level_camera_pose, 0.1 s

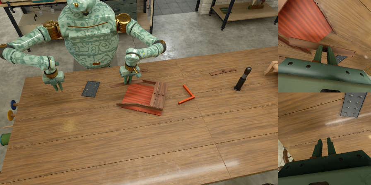R -497 906 791, 1 100 -1, 98 -1 19, 17. L -73 895 839, -18 98 -3, -91 -18 -38, 17. Base. Camera 1068, 0 77 64, 100 0 0
R376726448501600499598499519017 L482724460482598497409482462017 B500500500

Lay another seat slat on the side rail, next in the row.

L493725459488599498423489438000
